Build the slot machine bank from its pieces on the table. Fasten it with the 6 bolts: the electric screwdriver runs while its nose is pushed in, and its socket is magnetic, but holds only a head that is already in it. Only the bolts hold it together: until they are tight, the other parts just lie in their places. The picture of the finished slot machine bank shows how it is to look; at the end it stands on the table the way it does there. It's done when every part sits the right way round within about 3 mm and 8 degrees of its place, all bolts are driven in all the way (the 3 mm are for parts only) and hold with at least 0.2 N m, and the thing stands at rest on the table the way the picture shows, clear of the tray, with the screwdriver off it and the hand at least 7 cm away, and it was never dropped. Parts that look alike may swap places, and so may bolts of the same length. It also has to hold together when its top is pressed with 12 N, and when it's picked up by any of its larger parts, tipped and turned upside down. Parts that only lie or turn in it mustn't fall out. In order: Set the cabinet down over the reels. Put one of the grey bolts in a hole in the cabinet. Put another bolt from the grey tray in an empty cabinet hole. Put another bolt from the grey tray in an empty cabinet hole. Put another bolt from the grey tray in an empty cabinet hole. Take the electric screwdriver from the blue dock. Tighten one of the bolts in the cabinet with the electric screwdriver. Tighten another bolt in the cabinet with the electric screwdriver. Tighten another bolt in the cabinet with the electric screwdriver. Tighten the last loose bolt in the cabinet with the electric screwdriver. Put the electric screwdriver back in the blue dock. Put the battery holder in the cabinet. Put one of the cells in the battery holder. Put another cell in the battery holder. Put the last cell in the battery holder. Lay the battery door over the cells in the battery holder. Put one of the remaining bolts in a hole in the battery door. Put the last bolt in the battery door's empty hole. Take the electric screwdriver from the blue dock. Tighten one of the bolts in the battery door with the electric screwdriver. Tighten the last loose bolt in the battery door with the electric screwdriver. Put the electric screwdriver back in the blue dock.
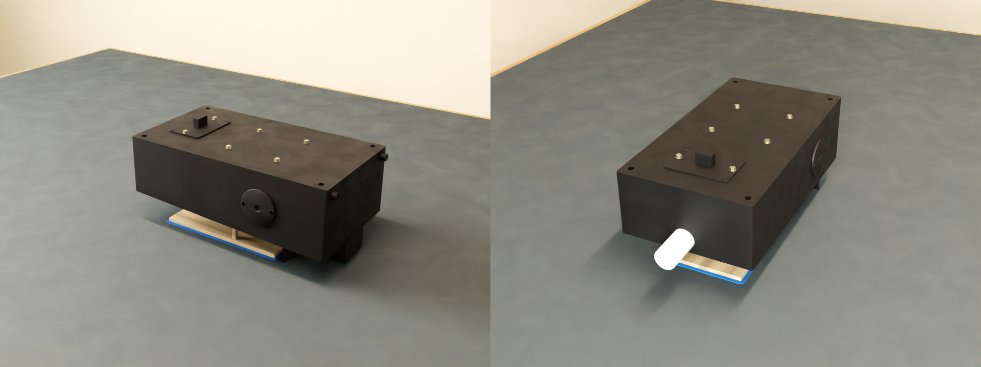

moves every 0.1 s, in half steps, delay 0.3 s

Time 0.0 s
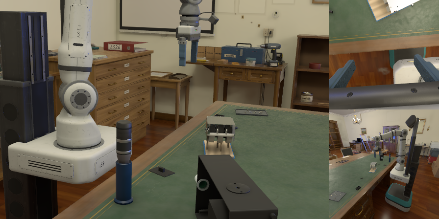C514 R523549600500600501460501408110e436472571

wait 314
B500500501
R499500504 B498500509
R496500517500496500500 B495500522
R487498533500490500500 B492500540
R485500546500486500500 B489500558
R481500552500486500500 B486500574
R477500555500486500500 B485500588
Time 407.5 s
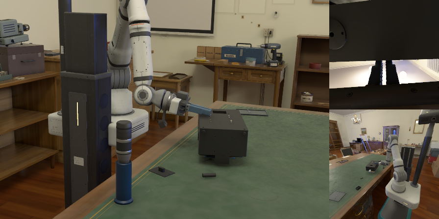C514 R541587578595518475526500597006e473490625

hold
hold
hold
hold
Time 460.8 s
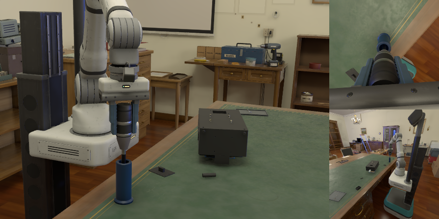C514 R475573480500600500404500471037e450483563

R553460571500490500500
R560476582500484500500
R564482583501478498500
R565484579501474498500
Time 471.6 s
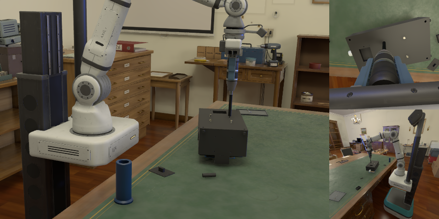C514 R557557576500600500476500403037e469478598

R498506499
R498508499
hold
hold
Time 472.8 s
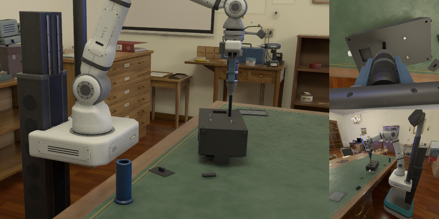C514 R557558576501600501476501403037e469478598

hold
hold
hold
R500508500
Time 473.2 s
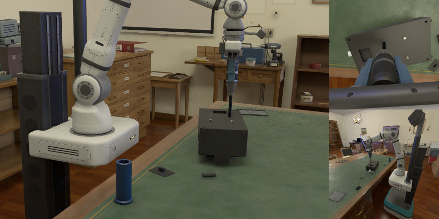C514 R557559576501600501476501403037e469478598

hold
hold
R500508500
hold
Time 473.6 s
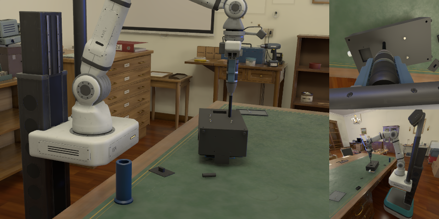C514 R557559576501600500476501403037e469478598

hold
hold
R500508500
hold
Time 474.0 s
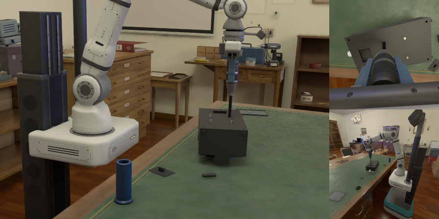C514 R557559576501600500476501403037e469478598

hold
R500508500
hold
hold
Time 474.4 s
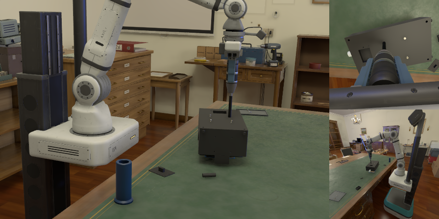C514 R557559576501600500476500403037e469478598

hold
R500508500
hold
hold
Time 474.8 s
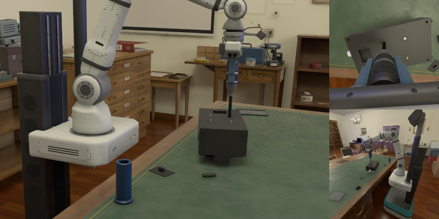C514 R557559576501600500477500403037e469478598

hold
hold
R500510500
hold
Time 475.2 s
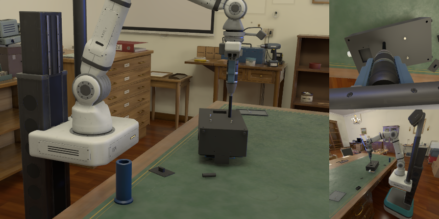C514 R557559576501600500476500403037e469478598

R500508500
hold
hold
hold
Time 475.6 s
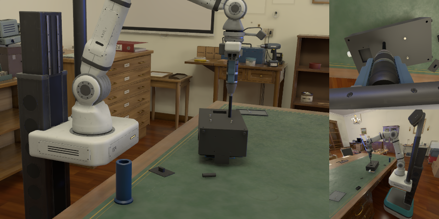C514 R557559576501600500476500403037e469478598

hold
hold
hold
hold
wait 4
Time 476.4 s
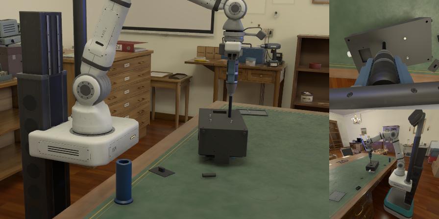C514 R557559576501600500476500403037e469478598

hold
hold
hold
hold
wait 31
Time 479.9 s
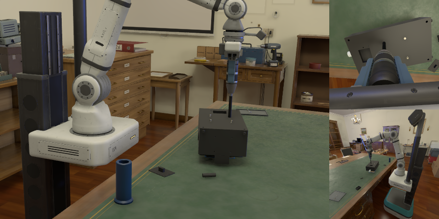C514 R557559576501600500476500403037e469478598

R500496500
R498484499
R488472499
R473458501501500503500
R450466502
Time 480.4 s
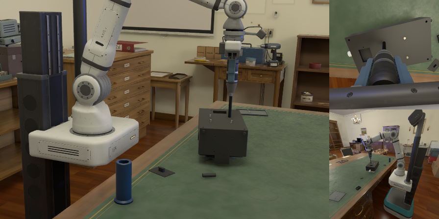C514 R557558576500600500476500403037e469478598

R439486504
R444496503
R462498503
hold
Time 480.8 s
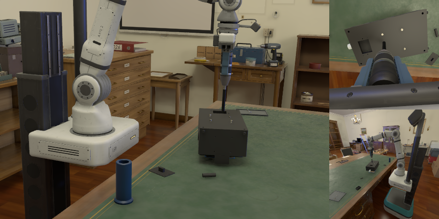C514 R548553577499600501476501403037e460475600

hold
R500498500
hold
hold
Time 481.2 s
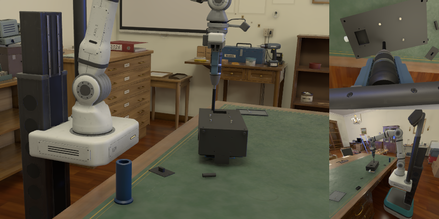C514 R543553577499600501476500403037e456474601

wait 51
R497498501
R492504502
R488510504
R489510505
R493510503
R497506501
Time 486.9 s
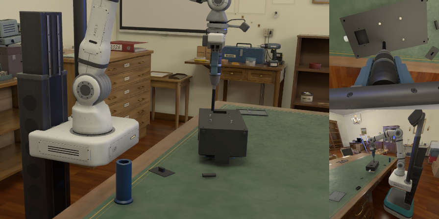C514 R543554578499600501476500403037e455474601

R500502500
R500502500
R500502500
hold
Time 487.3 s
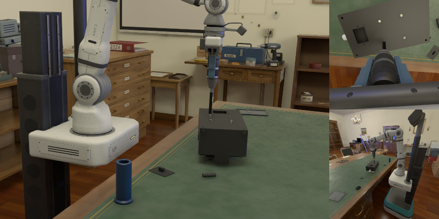C514 R541556578499600501476500403037e454474602

R500500500
hold
R498502499
hold
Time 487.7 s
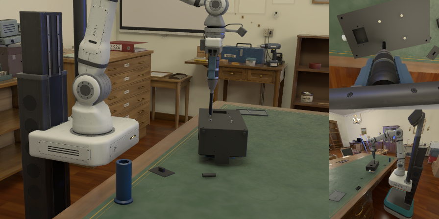C514 R541557578499600501476500403037e455474602

hold
R499502497
hold
hold
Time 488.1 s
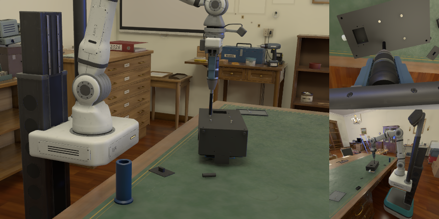C514 R541557578500600501476501403037e455474602

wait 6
R500504500
R501506498
hold
R500504500
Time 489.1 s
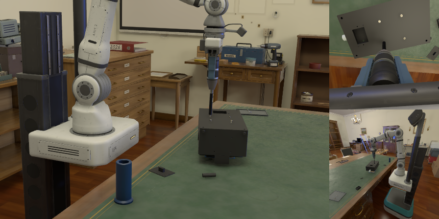C514 R541557578500600501476501403037e455474601

R499506502
R497506501
R498506499
hold
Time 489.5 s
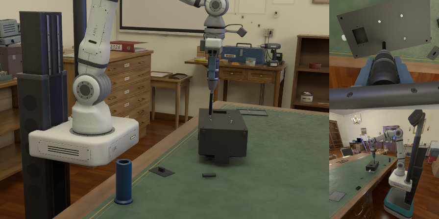C514 R541557578499600501476501403037e455474601

R499506497
hold
R500506500
R500506500
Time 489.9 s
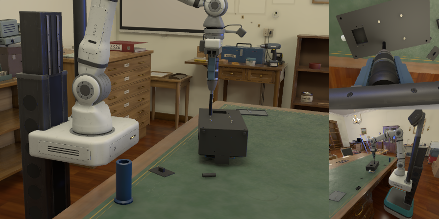C514 R541558578500600500476500403037e455474601

R500506500
R500508500
hold
hold
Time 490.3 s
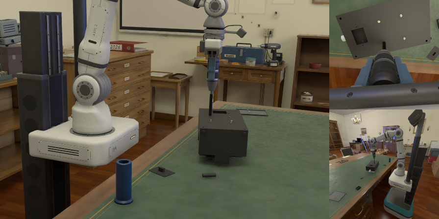C514 R541558578500600501476500403037e455474601

hold
hold
hold
R500508500
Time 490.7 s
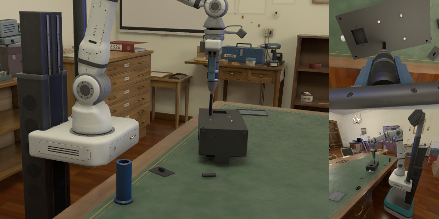C514 R541558578499600501476500403037e455474601

hold
hold
hold
hold
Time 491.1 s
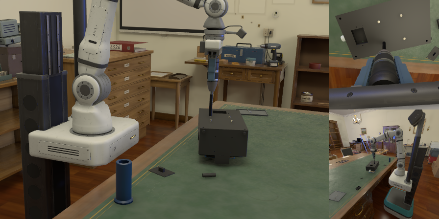C514 R541558578500600501476500403037e455474601

hold
R500508500
hold
hold
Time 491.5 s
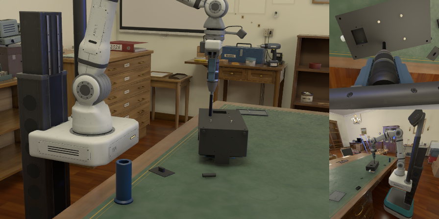C514 R541559578499600501476500403037e455474601

hold
hold
hold
hold
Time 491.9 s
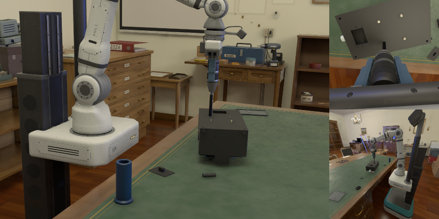C514 R541559578499600501476500403037e455474601

R500508500
hold
hold
hold
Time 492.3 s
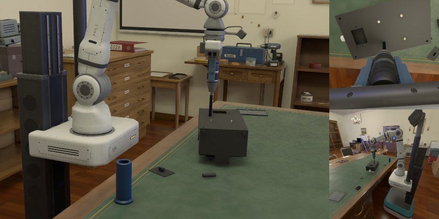C514 R541559578499600501476500403037e455474601

hold
hold
hold
R500508500
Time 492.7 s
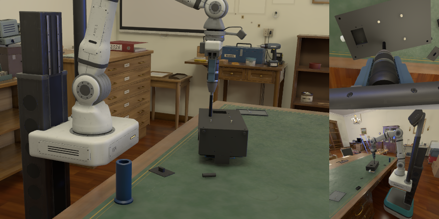C514 R541559578499600501476500403037e455474601

hold
R500506500
hold
hold
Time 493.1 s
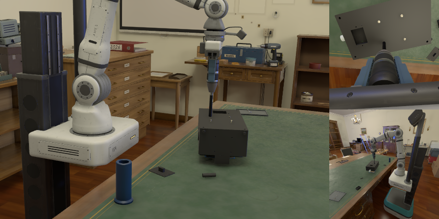C514 R541559578499600500478500403037e455474601

R500508500
hold
hold
hold
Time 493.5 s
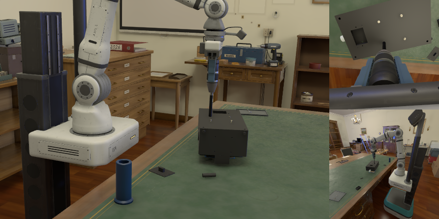C514 R541559578499600501476500403037e455474601

hold
hold
hold
hold
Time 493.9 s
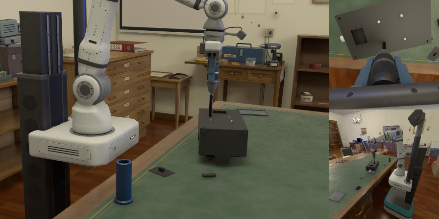C514 R541559578500600500476500403037e455474601

hold
hold
hold
hold
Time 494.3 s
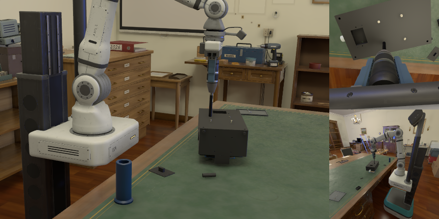C514 R541559578500600500476500403037e455474601

hold
hold
hold
hold
